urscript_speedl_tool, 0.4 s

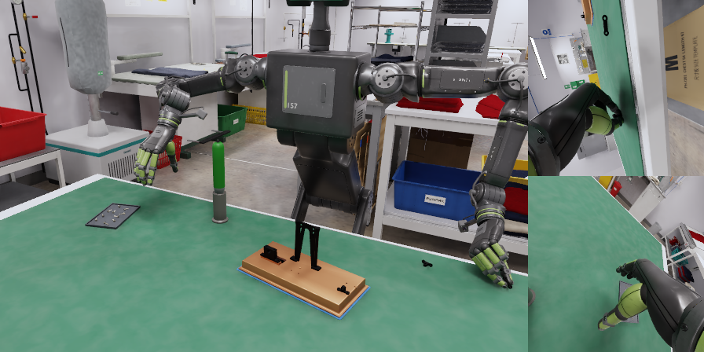R -285 425 1114, 0 100 0, -46 0 -89, 96, tips 15 -12 123, 21 106 124, 4 106 125, -13 107 122, -28 104 102. L 551 550 797, 37 59 -72, 89 0 45, 0, tips 15 -39 124, 17 -55 125, 7 -44 66, -10 -42 59, -22 -41 54. Base. Camera 562, 0 36 93, 100 -1 0

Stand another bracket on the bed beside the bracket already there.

speedl(in_tool([0.000, 0.000, 0.000, 0.00, 0.00, 0.00]), a=5) # right
rq_move(0) # right
set_thumb([0.000, 0.000, 0.000]) # right
set_index([0.000, 0.000, 0.000]) # right
set_middle([0.000, 0.000, 0.000]) # right
set_ring([0.000, 0.000, 0.000]) # right
set_little([0.000, 0.000, 0.000]) # right
speedl(in_tool([-0.031, -0.060, -0.028, -0.01, 0.14, -0.20]), a=5) # left
rq_move(255) # left
set_thumb([0.000, 0.000, 0.000]) # left
set_index([0.000, 0.000, 0.000]) # left
set_middle([0.000, 0.000, 0.000]) # left
set_ring([0.000, 0.000, 0.000]) # left
set_little([0.000, 0.000, 0.000]) # left
set_base([0.000, 0.000, 0.000])
